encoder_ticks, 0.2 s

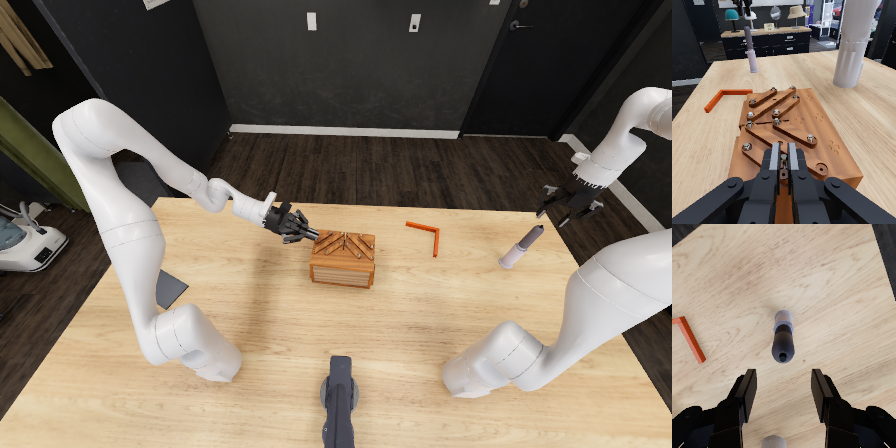R joints -47 24 -18 85 8 73 -2, 439 -593 1030, 0 0 -100, -50 -87 0, 50. L joints -29 50 -27 115 -54 61 155, 404 113 936, -17 -93 -33, -98 19 -4, 6. Camera -83 4 1581, 64 4 -77, 6 -100 0
1512,2321,1841,3010,2134,2876,2029,50,1721,2622,1743,3358,1429,2741,3810,6

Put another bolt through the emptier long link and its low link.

1512,2321,1841,3009,2134,2876,2029,50,1722,2631,1745,3353,1431,2740,3813,0
